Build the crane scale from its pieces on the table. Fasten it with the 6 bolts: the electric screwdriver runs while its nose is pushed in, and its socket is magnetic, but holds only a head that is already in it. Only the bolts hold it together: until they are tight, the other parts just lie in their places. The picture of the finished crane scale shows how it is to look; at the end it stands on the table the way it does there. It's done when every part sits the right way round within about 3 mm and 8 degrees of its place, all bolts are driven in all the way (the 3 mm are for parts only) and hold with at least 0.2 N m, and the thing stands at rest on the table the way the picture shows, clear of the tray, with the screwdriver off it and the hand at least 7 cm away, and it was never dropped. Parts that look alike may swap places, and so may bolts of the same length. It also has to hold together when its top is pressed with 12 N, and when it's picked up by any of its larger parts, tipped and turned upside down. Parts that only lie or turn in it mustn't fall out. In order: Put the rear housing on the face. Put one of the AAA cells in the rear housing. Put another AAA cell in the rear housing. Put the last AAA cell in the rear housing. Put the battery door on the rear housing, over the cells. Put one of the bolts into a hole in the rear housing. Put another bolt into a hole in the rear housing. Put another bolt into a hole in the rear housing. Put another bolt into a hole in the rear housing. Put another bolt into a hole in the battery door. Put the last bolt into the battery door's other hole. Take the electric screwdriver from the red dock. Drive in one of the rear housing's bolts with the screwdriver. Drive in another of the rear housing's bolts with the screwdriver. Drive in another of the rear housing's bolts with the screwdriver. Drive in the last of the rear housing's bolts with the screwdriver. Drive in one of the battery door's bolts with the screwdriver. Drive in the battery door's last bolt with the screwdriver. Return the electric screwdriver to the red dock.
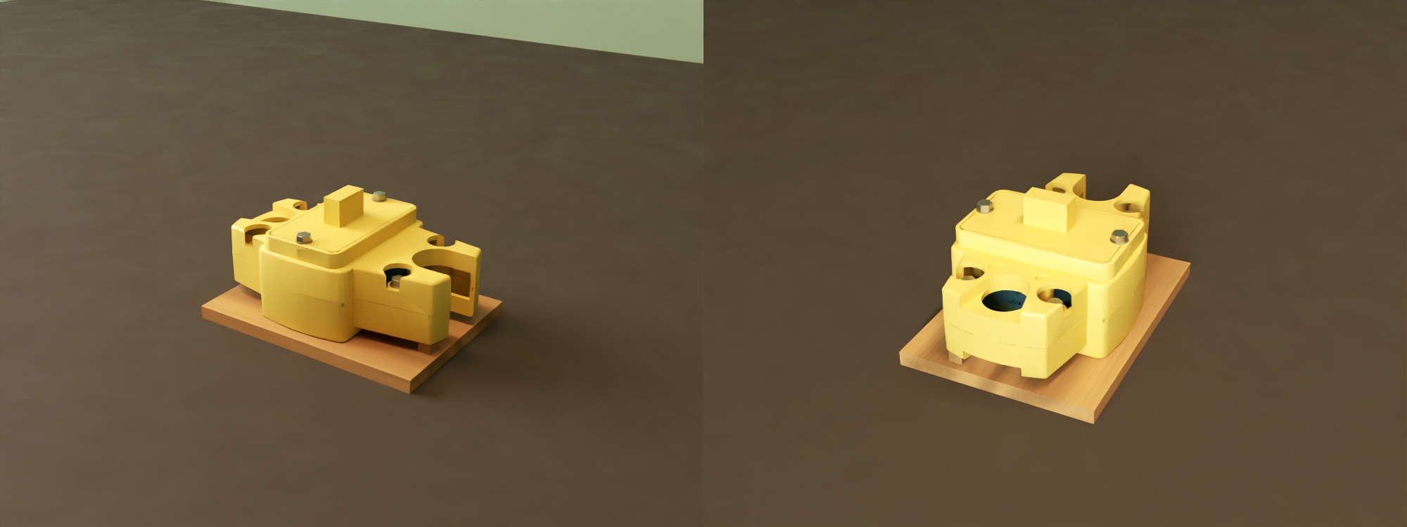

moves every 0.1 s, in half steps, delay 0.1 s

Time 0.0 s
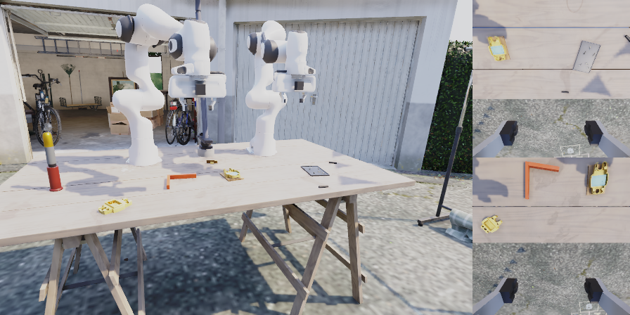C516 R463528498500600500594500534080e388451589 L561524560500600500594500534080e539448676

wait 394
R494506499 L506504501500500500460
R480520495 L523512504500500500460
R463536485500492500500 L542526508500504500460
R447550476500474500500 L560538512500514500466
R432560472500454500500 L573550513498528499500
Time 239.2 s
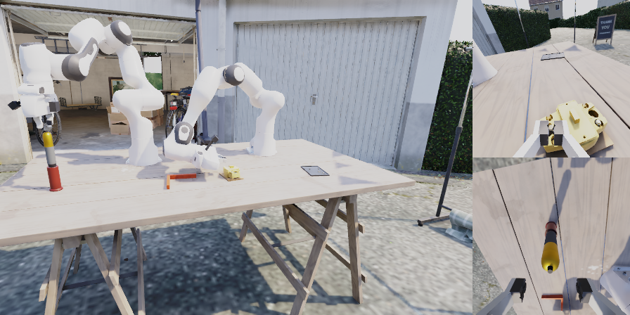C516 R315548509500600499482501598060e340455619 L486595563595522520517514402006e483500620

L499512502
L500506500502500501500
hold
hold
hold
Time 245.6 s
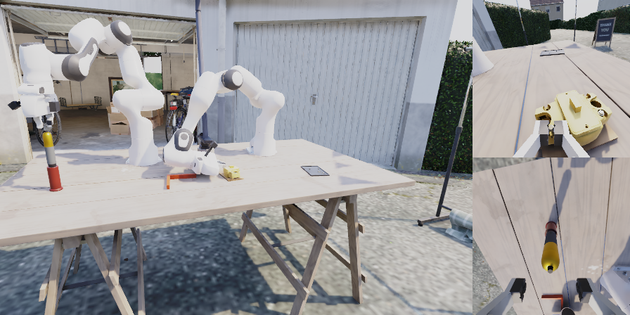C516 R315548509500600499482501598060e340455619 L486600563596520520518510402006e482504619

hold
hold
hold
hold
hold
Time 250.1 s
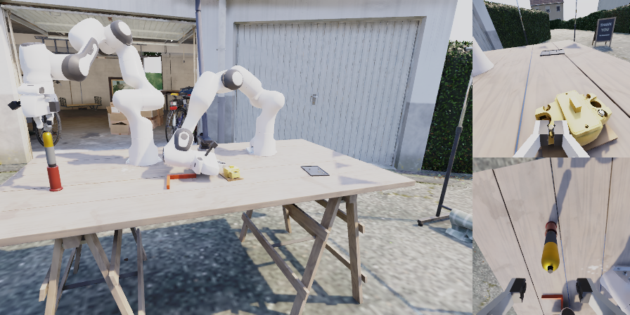C516 R315548509500600499482501598060e340455619 L486600563596521520518510402006e482504619

hold
hold
hold
hold
hold
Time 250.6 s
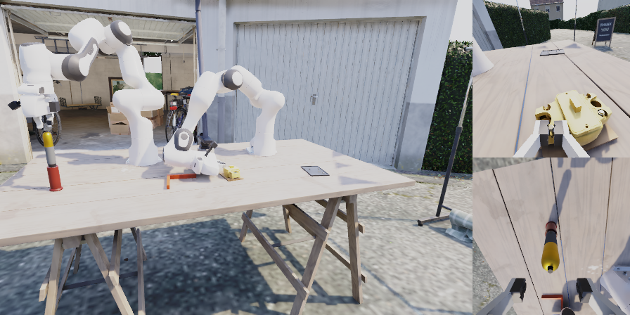C516 R315548509500600499482501598060e340455619 L486600563596521520518510402006e482504619

hold
hold
hold
hold
hold
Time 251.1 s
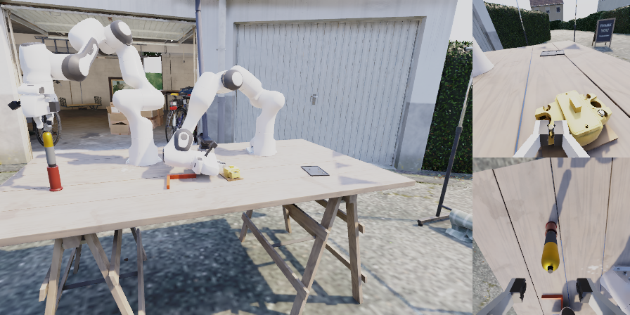C516 R315548509500600499482501598060e340455619 L486600563596521520518510402006e482504619

hold
hold
hold
hold
hold
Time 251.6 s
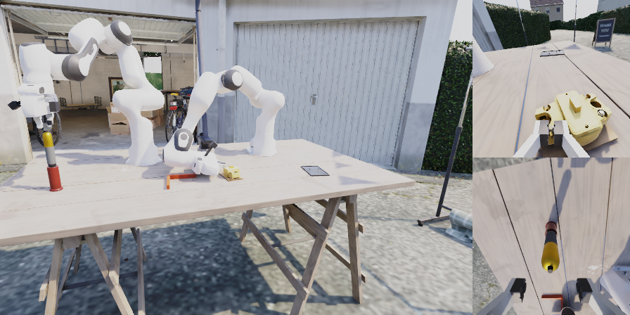C516 R315548509500600499482501598060e340455619 L486600563596521520518510402006e482504619

hold
hold
hold
hold
hold
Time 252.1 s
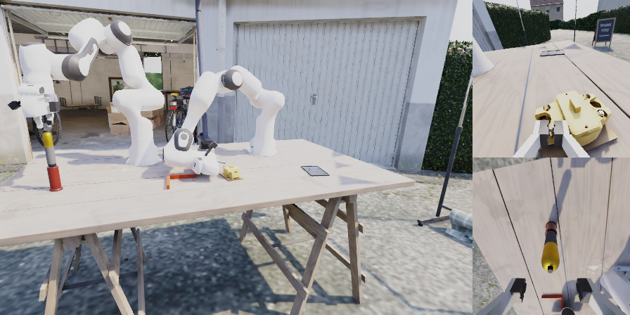C516 R315548509500600499482501598060e340455619 L486600563596521520518510402006e482504619

hold
hold
hold
hold
hold
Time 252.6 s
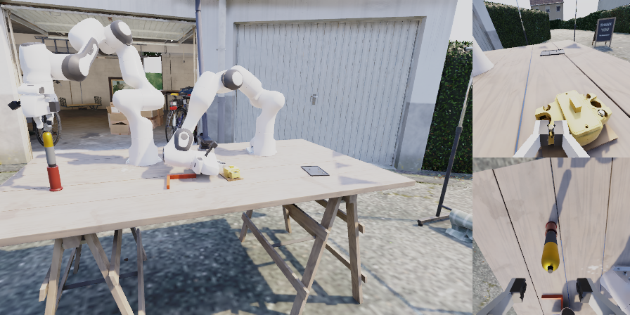C516 R315548509500600499482501598060e340455619 L486600563596521520518510402006e482504619

hold
hold
hold
hold
hold
